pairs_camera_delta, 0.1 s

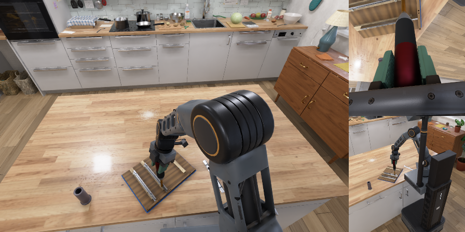R -61 201 689, -20 82 53, 66 52 -55, 35. Base. Camera 829, 0 -73 -68

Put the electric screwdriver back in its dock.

position x=+0 y=-1 z=-1 grip=-35 | base forward=+0 left=+0 turn_left=+0.0
